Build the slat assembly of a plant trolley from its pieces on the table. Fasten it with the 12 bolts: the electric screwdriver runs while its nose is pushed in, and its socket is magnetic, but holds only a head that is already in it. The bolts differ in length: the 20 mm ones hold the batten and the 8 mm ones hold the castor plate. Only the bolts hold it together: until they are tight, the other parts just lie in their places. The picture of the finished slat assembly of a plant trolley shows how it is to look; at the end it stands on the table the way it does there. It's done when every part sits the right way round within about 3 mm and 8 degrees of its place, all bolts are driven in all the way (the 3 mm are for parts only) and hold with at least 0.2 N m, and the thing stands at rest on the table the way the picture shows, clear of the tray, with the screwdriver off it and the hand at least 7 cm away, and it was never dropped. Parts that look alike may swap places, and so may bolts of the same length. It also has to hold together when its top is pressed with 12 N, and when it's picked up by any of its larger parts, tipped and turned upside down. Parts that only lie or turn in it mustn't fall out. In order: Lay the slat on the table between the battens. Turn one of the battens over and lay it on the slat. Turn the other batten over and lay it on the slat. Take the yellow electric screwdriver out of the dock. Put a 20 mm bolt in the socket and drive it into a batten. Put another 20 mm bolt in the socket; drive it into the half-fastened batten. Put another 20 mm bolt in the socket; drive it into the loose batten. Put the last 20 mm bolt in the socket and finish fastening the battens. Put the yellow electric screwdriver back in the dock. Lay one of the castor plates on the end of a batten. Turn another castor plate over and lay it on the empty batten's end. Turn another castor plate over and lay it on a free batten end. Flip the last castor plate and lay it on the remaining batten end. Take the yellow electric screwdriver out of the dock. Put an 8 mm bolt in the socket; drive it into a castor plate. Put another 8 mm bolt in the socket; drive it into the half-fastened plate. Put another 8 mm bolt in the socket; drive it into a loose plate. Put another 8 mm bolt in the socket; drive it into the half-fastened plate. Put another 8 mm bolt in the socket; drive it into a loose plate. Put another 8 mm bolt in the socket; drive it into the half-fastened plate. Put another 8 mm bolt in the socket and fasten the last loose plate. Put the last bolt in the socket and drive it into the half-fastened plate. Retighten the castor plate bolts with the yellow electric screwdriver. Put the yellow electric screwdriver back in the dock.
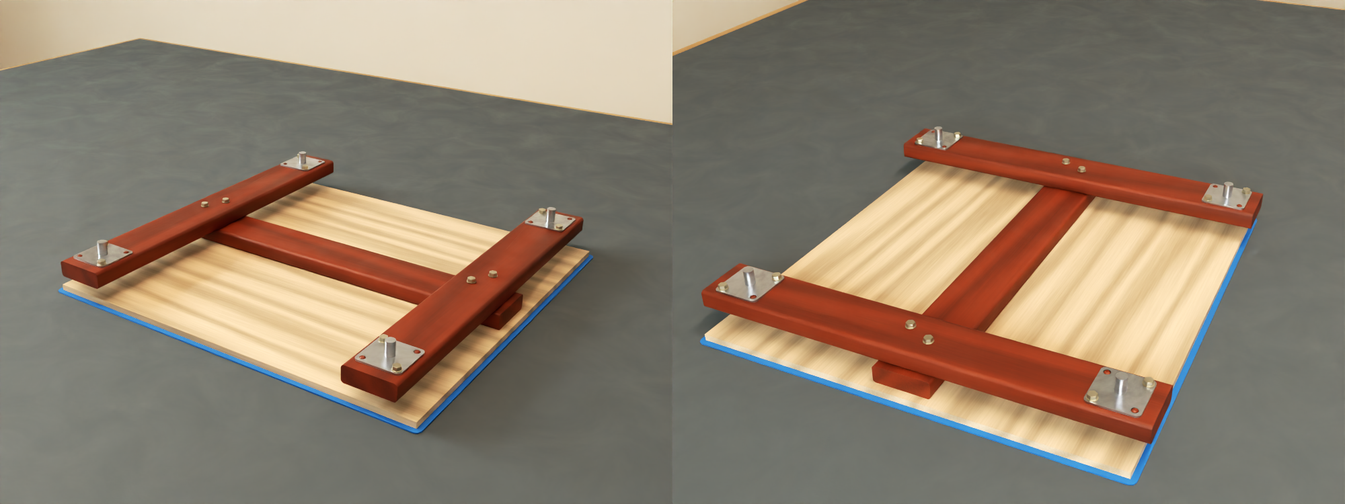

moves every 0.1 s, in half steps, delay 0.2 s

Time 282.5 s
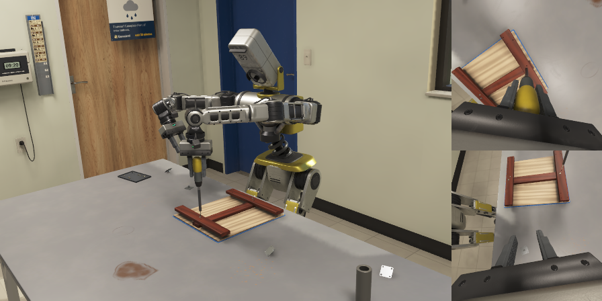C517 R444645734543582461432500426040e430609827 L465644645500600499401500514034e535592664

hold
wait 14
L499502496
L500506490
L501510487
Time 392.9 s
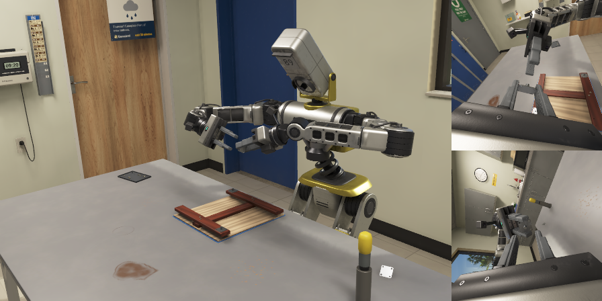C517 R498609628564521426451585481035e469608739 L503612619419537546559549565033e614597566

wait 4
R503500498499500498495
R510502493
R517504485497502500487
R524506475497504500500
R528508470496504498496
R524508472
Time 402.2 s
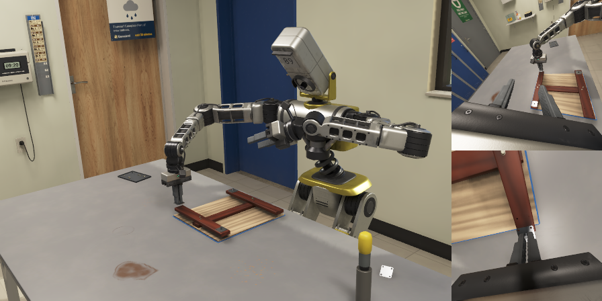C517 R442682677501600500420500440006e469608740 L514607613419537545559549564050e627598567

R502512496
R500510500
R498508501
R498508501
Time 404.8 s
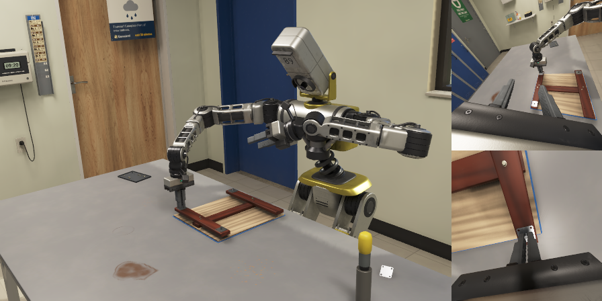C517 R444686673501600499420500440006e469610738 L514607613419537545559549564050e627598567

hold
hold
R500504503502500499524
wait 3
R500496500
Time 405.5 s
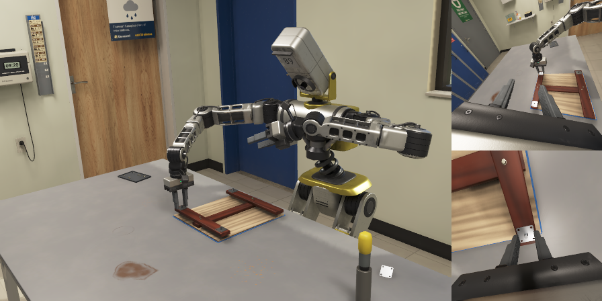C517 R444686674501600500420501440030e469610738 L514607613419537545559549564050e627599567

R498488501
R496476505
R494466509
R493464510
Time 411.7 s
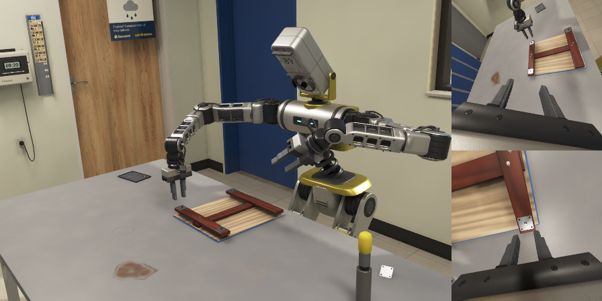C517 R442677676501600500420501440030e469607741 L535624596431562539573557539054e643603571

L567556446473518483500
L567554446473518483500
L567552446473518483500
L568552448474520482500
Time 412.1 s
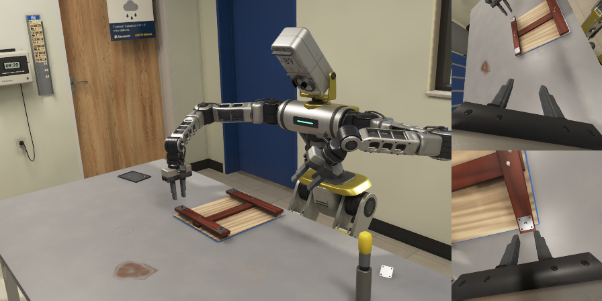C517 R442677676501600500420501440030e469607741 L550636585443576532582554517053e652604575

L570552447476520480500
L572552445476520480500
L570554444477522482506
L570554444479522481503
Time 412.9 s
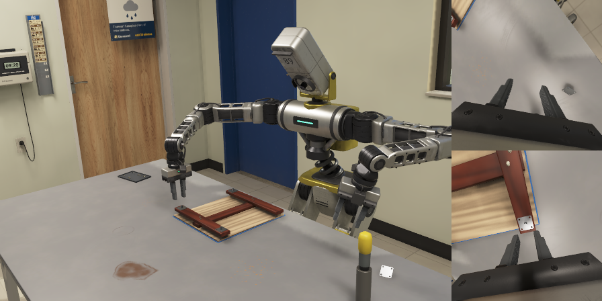C517 R442677676501600500420501440030e469607741 L580658561474595515592529474056e661605581

L572552445484522477500
L567554449485522479500
L557558456487520482505
L542556469491514487500
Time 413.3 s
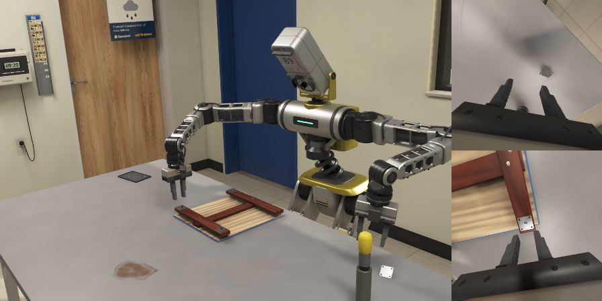C517 R442677676501600500420501440030e469607741 L595670550491599505589510456056e662605582

L521544485495506494497
L505528494
L500512497499500498500
L500502500
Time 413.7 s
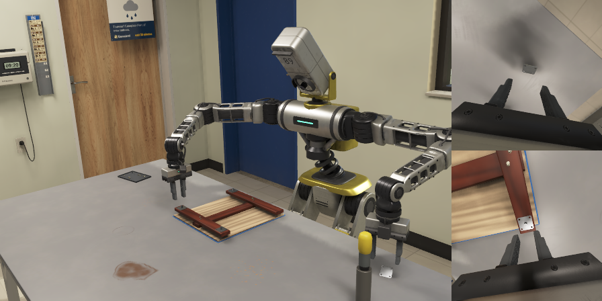C517 R442677676501600500420501440030e469607741 L603680544499600501585501448058e662606582

hold
hold
hold
hold
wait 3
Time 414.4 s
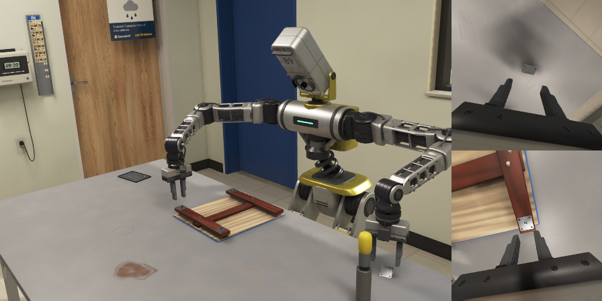C517 R442677676501600500420501440030e469607741 L603681544500600500585500448058e661606582

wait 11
L501502502500500500495
L505510506
L509522513500500500492
L512534521
L514540522
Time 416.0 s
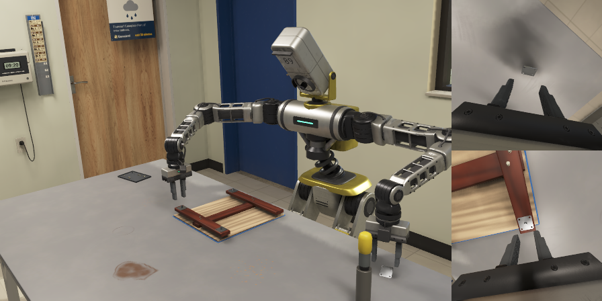C517 R442677676501600500420501440030e469607741 L603682545500600500585500448053e661606582

L510538517
L505532506
L500528500
L499524498500500500503
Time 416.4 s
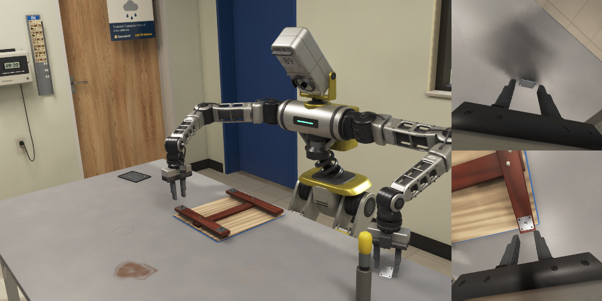C517 R442677676501600500420501440030e469607741 L606690549500600500585500448045e663606583

hold
hold
L500500500500500500460
L500500500500500500460
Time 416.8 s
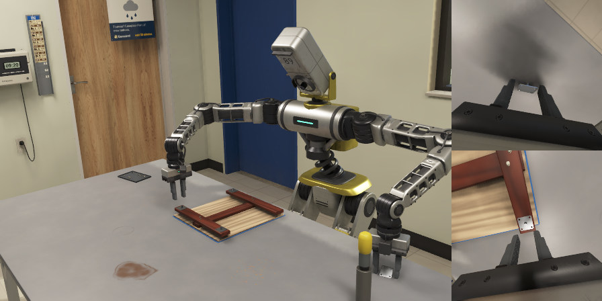C517 R442677676501600500420501440030e469607741 L606694549500600500585500448048e661607582

L500500500500500500464
hold
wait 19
R507492493495502496500 L500490500
R517482485490504493500 L500476500
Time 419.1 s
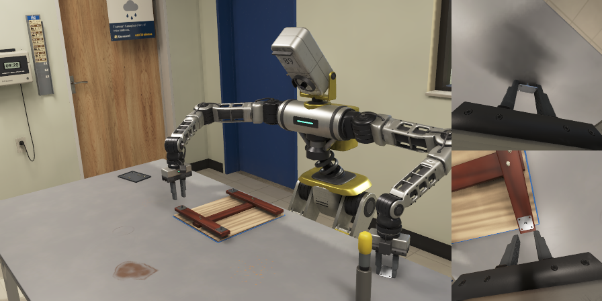C517 R442677676501600500420501440030e469607741 L606694549500600500585500448033e661607582

R532466472484508485500 L500460503501498502500
R547450459478510479500 L496452505503496500500
R555436450473512473500 L487450512510490500500
R561430448470514470505 L474452522517482500500
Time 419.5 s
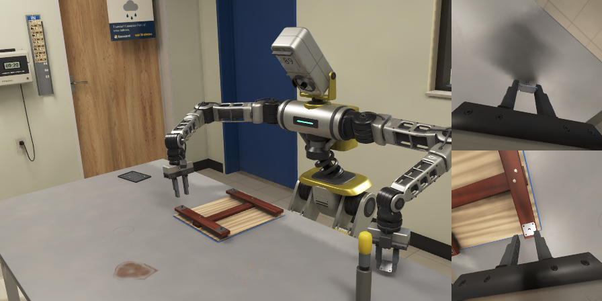C517 R447672672509599491418502444030e470606742 L605688549499600501586501449033e663606583

R564428446471514467500 L456456535526470498500
R565428443470512465500 L438454547536458496500
R562426443470512465497 L430452556543452491500
R560424444473512466500 L426450559543450488500
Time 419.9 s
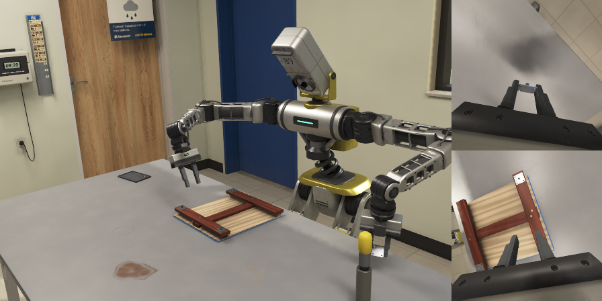C517 R459659662526592471414508450035e470605745 L600679554499599512592506461033e661606582

R560422444474512464500e499496498 L425450560544450483500
R562422445473510463500 L425450560545452480500
R560424446473510463500 L425448557545454477500
R558426448475510462500 L426450559546456474500
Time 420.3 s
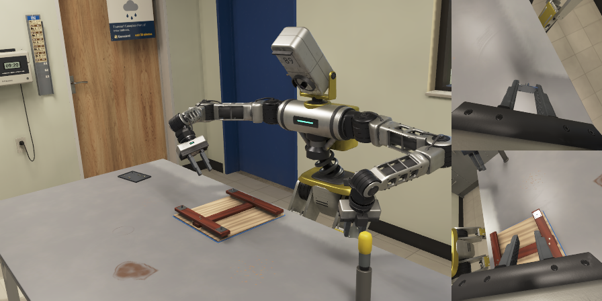C517 R473640648546573448413522455032e470605745 L583667567498589545600501502033e650609574

R560424446475508462504 L424448558546458469500e436506477
R561424448475506462500e497508485 L422446556547462466500
R561426451476506463500 L423444554546464464500e434506484
R556430454477506465500e497510482 L422446556546468461500
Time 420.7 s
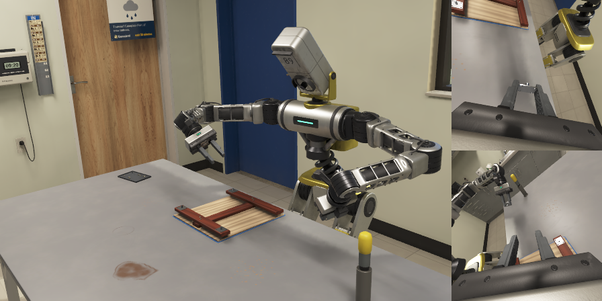C517 R486624637558547434419538455036e470607743 L567656580496570571592475530033e637611569

R544450465482504471500 L424448555547472459500e434518491
R525464477487502482500e498506487 L423444554545474457500
R512486489495500489503 L427448553546478454500
R504492495498500497500 L426446549547482453500
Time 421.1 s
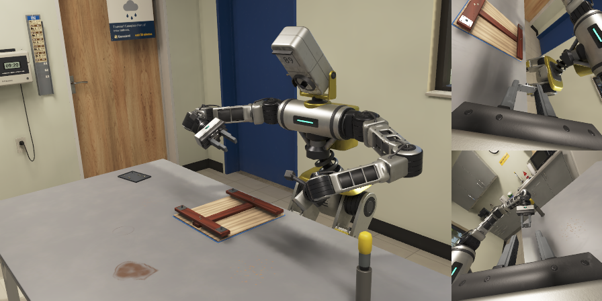C517 R496612629564524427426547452036e469610740 L552646590495547588575444534033e622612566

R500504500500500500495 L426448549548488450500
L426442551548492450500
L427440553545496450500
L426442549545498450500
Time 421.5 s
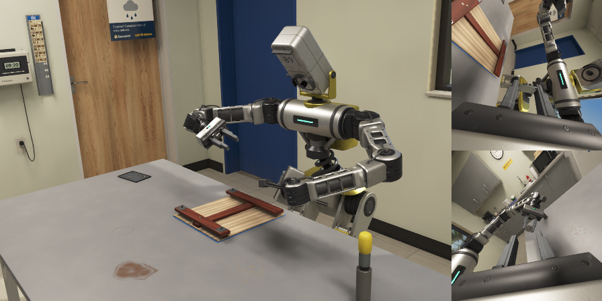C517 R498610627565520426429550451034e469610739 L534633602494512599542410513033e608615567

L425444547547504449500
L426444544548508450500
L428444540546512454500
L433450537541512458500
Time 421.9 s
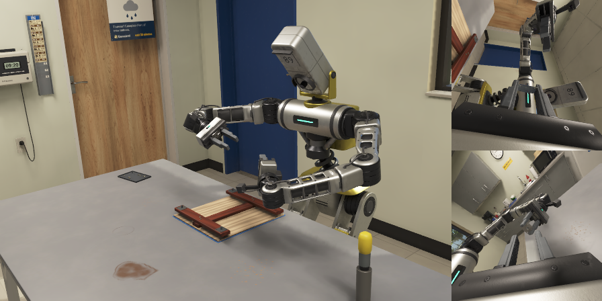C517 R498610627565520426428549451034e469610739 L519620612495480598505402481033e594618570

L448462528531512468500
L467476519522508479500
L483488510512504489500
hold
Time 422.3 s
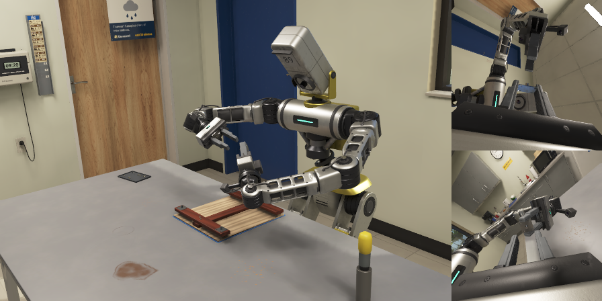C517 R497610627565520426428549451034e469610739 L506611619494457590477413457033e581622577

hold
hold
L500500500
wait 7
R502500496500500500493
R509502489
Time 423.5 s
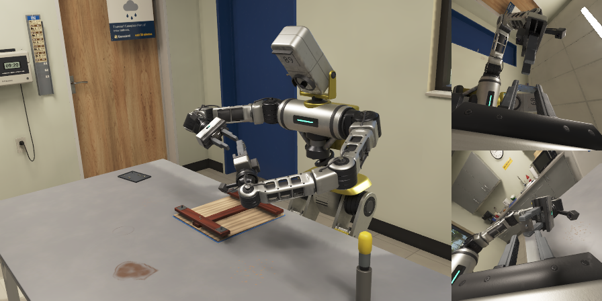C517 R497610627565520426428549451034e469610739 L504610620494454588474415454033e579623578

R516506478500498500490
R526508468499498498500
R529508464
R523506471
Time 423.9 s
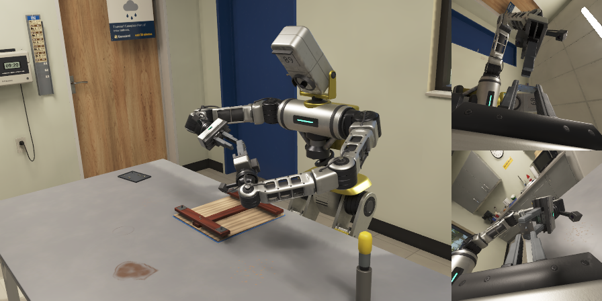C517 R500611624565520427429549450017e469610736 L504610620494454588474415454033e579623578

R514504482
R507502493
hold
R500500500
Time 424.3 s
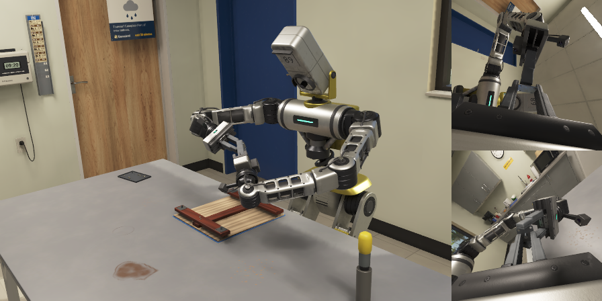C517 R504612619565519427429550450017e468611731 L504610620494454588474415454033e579623578

R500500500498500501483
hold
R498500501500500500500
hold
hold
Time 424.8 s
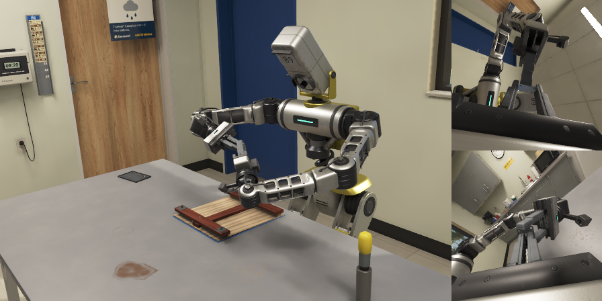C517 R505612619565519427429549449006e468611730 L504610620494454589474415454033e579623578

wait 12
L502500499500500500517
hold
R500500500 L500500500
hold
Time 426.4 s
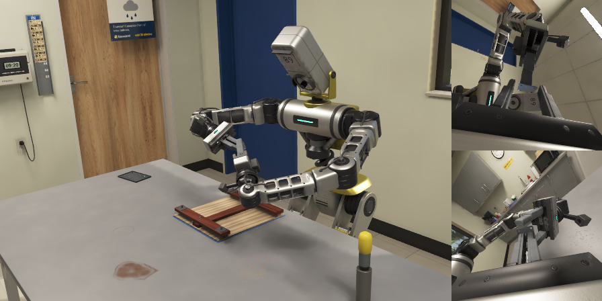C517 R504612619565519427429549450006e468611730 L505610620494454588474415454050e579623578

L499502498
L501508487
L502514476
L503522460
L504526450
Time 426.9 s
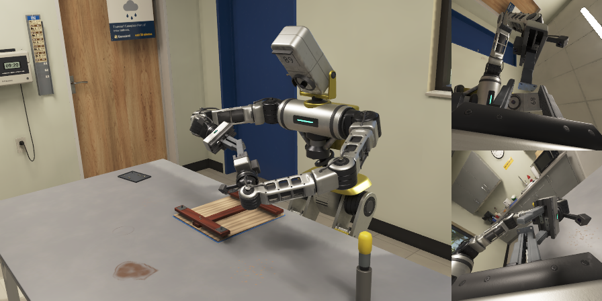C517 R504612619565519427429549450006e468611730 L505611618494454588474415454050e579623578

L503522453
R500502500500498503500 L503514466
R505508504495496514500 L501508484
R511518509490494527500
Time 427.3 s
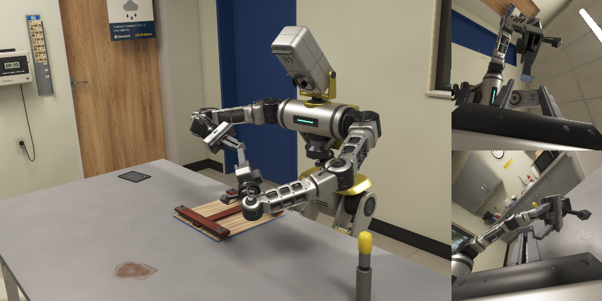C517 R504612619565519427429549449006e468611730 L505616609494454589474415454050e577625580

R520532517482488547500 L500500500
R526544523475480565500
R530550525472474574500
R532552524474470576500e500482503
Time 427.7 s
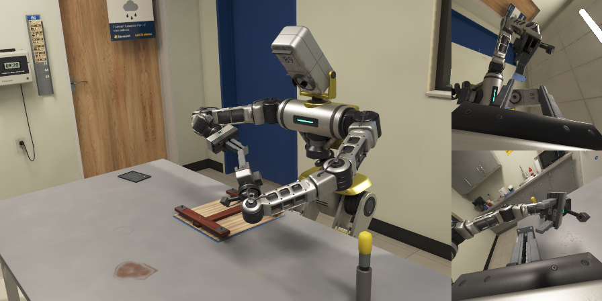C517 R507616620564527428424530443006e468611731 L505616608494454589474415454050e576625580

R533552525475464575500
R533552525477460574500
R532552524477456571500 L500502500
R529548523479454570500
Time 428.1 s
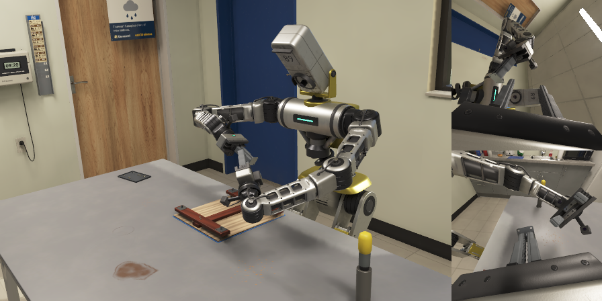C517 R513626626559547435437477426006e468608732 L505616608494454588474415454050e576624581

R530548525482450567500
R529548526484446566500e498482474
R529548526486442562500 Le500502497
R530548528489438560500e499486464
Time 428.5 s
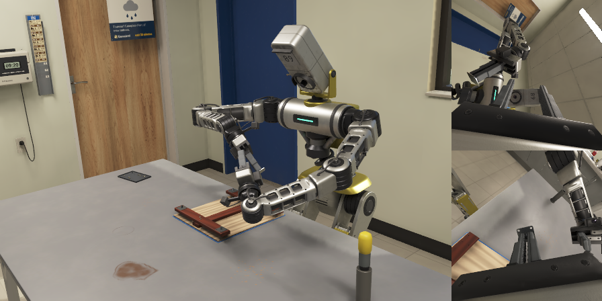C517 R520637631550567445486443419006e468607729 L505616608494454588474415454050e576625581

R531550529491436556500 Le502506496
R532544526492434553500e502482452
R531550529495430551500 L500502500
R528546529496428550500
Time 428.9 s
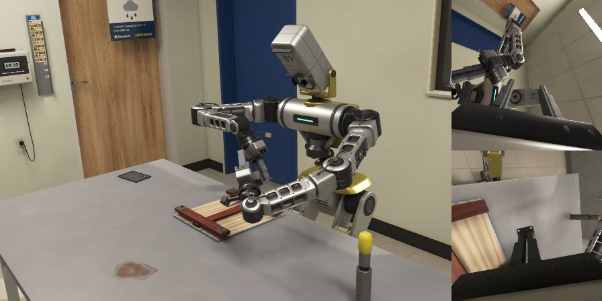C517 R527649637537584459554445436006e467604721 L505616608494454589474415454050e576624581

R528550529501426546500
R527546527505426544500
R529546526507424540500e522484425
R532546526510422535500
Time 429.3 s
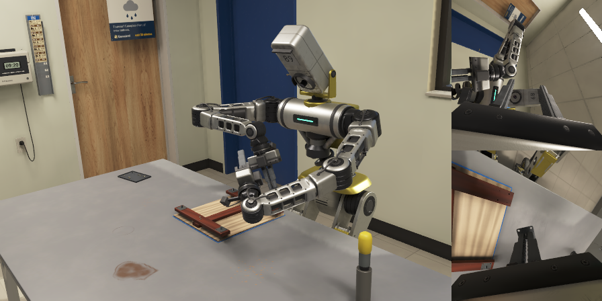C517 R533659643523594475593471478006e469602709 L505616608494454588474415454050e576624581

R531546529515420531500
R530544528516422528500
R523552525512436521500
R516556518511452515500
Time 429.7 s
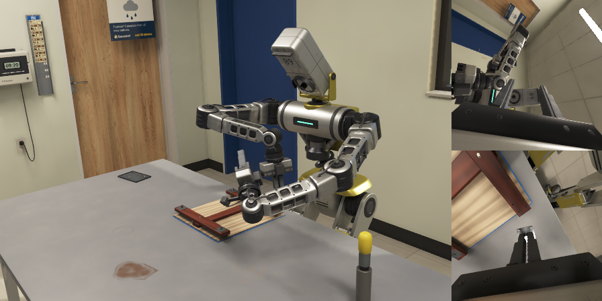C517 R540669649508599492594495533006e474600693 L505616608494454588474415454050e576626580

R507548510507474507500
R504534505504490502500
R501518502
hold
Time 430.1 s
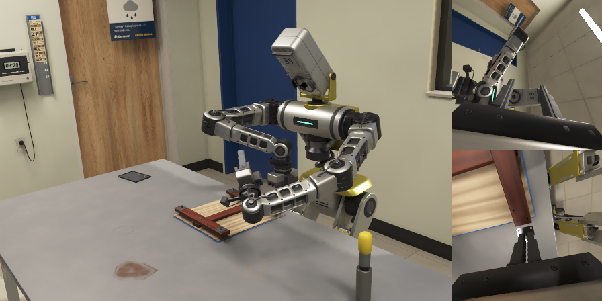C517 R543680652500600500580500560006e480604682 L505616608494454588474415454050e576626580

hold
hold
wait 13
R497502502
R490502510
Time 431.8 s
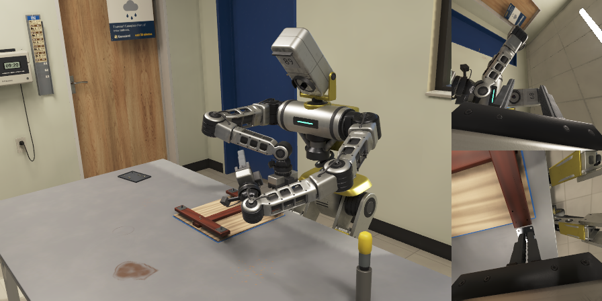C517 R543681653500600500580500560006e480605682 L505616608494454588474415454050e576626580

R483504520
R473504527
R473506527
R478508521
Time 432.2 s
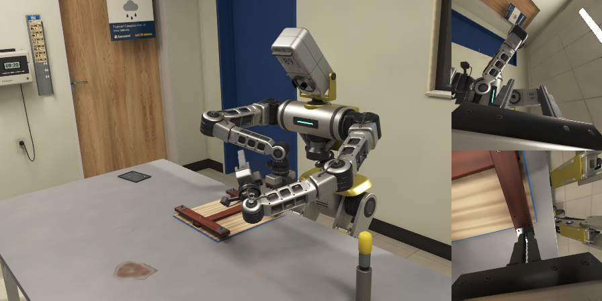C517 R540682656500600500580500560006e479605684 L505616608494454588474415454050e576626580

R488512514
R495512506
R498512501
R498510501
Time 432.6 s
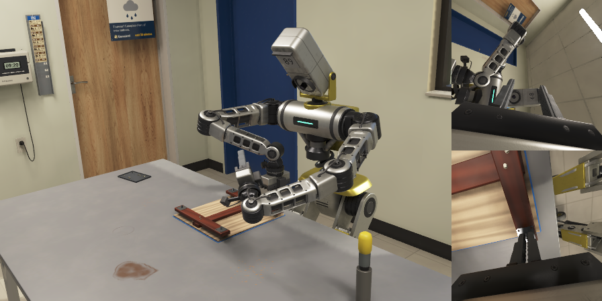C517 R536684659500600500580500560006e475605690 L505616608494454588474415454050e576626580

R500508500500498500500
R500506500
R499508498
hold
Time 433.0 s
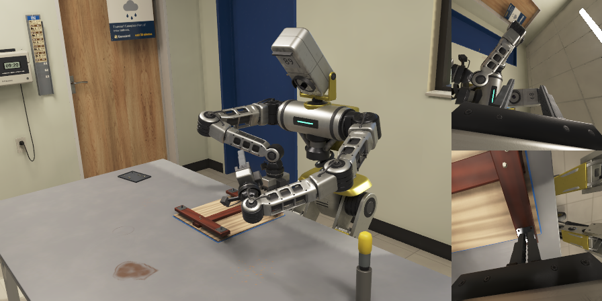C517 R536685660500600500580500560006e475606690 L505616608494454589474415454050e576626580

hold
hold
hold
hold
hold
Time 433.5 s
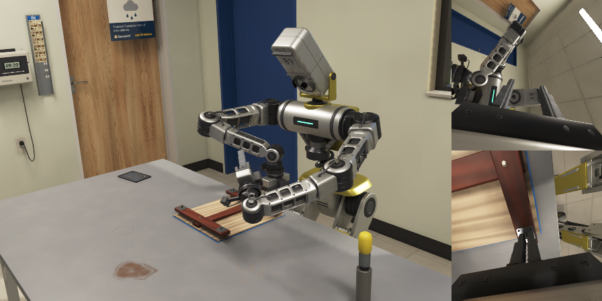C517 R536686659500600500580500561006e475607690 L506616608494454588474415454050e576626580

R496504501501502502524
hold
R497502500500500500500
hold
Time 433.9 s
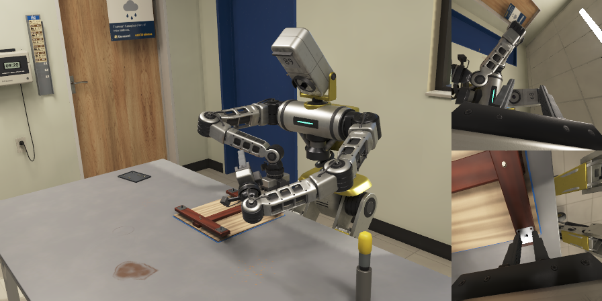C517 R536686660500600501580499560030e475607690 L505616608494454588474415454050e576626580

hold
R503494498
R505484496
R505472494
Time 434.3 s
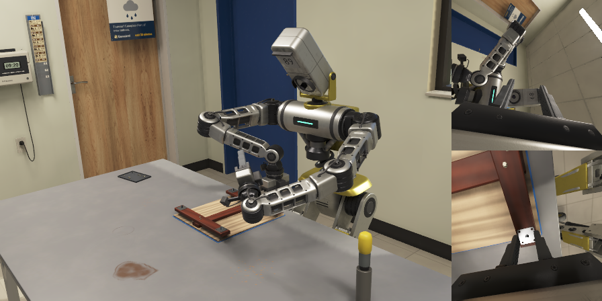C517 R536686660500600501580499560030e475607690 L505616608494454588474415454050e576626580

R506464491
R506466491
R504474495
R502486499
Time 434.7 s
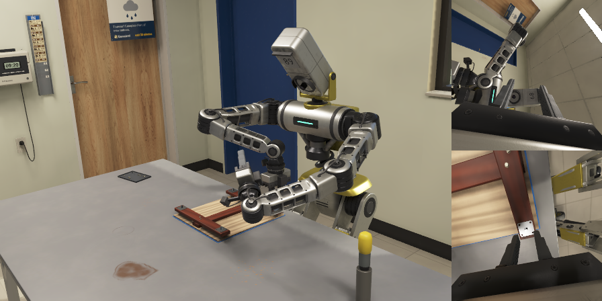C517 R537680658500600501580500560030e476604689 L505616608494454588474415454050e576626580

hold
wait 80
L503502500497500500504
L512506499489502495500
L524510500480504490500
